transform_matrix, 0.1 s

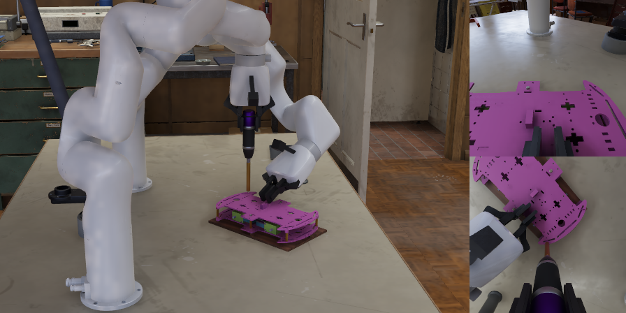R 387 113 246, -1 2 -100, -100 1 1, 31. L 435 47 73, -67 -58 -46, -66 75 0, 12. Camera 208 -1636 709, 8 95 -30, 100 -8 0
right matrix: -0.007 -1.000 -0.013 0.387 -1.000 0.006 0.024 0.113 -0.024 0.013 -1.000 0.246; gripper: 0.031
left matrix: -0.345 -0.656 -0.672 0.435 -0.305 0.755 -0.581 0.047 0.888 0.004 -0.460 0.073; gripper: 0.012

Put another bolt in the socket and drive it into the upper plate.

right matrix: -0.007 -1.000 -0.019 0.385 -1.000 0.006 0.023 0.111 -0.023 0.019 -1.000 0.241; gripper: 0.019
left matrix: -0.344 -0.656 -0.672 0.434 -0.309 0.754 -0.579 0.047 0.887 0.008 -0.462 0.071
